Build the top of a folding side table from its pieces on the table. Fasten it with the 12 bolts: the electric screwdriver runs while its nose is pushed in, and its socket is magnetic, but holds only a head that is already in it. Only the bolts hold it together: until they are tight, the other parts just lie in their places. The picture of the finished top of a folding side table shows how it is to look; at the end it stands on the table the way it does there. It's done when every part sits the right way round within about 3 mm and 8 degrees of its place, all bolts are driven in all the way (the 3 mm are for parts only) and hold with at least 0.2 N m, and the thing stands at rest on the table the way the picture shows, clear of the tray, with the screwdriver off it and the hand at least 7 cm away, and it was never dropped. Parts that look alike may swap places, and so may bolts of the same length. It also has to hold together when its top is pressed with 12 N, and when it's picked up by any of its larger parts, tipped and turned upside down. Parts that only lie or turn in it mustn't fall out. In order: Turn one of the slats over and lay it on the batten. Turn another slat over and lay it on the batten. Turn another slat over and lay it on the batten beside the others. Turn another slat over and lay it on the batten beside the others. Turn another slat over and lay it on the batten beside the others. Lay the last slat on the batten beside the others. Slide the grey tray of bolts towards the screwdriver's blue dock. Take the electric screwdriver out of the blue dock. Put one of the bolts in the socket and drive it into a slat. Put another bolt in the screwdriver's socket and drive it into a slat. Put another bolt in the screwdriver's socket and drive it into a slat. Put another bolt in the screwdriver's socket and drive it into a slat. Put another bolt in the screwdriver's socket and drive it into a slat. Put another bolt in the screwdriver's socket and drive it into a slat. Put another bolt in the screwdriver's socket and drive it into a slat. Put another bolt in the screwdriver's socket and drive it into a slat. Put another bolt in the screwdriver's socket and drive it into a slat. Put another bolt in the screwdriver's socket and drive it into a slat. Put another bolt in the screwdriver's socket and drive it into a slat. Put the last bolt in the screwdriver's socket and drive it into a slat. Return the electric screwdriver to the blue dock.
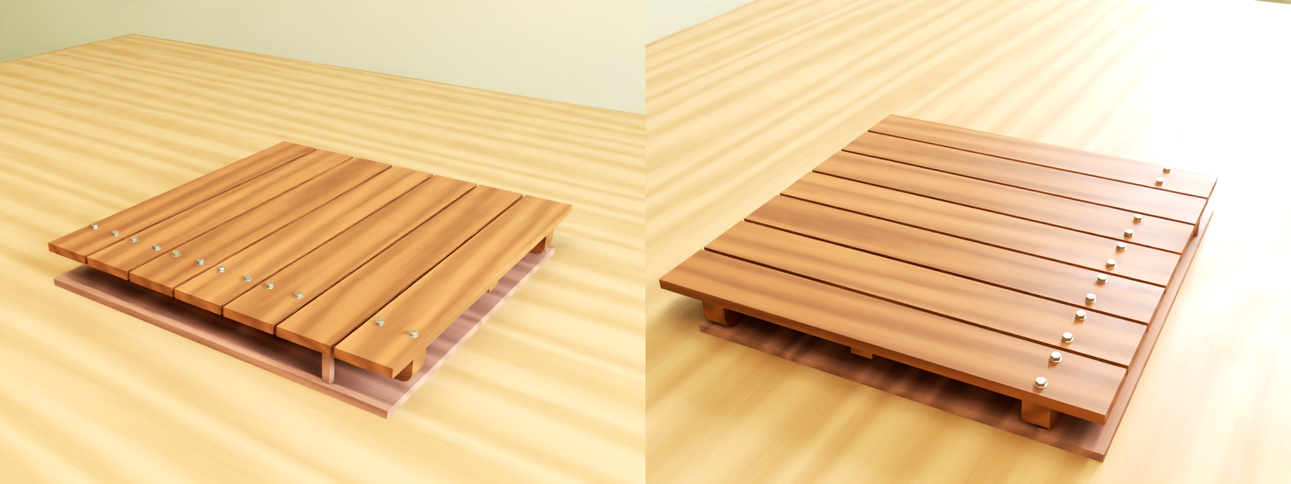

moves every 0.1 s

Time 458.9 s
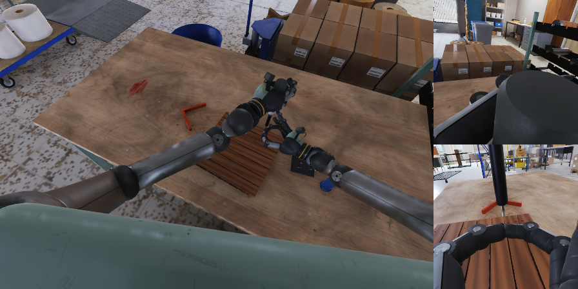C559 R547658362421503562562500579000t500492628i523593637m500504630r477591638e623607257 L559611376574496567567496426000t500498638i523531554m500516579r477534549e437627296

Lm500473442
Ri500504497 Lm500473439
Lm500472441
Lm500473438
Lm500472441
Lm500473438
Lm500472441
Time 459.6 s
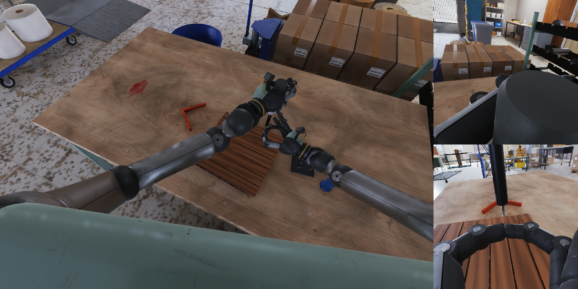C559 R547658362421503562562500579000t500492628i523594637m500504630r477591638e623607257 L559611376574496567567496426000t500498638i523531554m500516579r477534549e437627296

Lm500473438
Lm500472441
Lm500473438
Lm500472441
Lm500473438
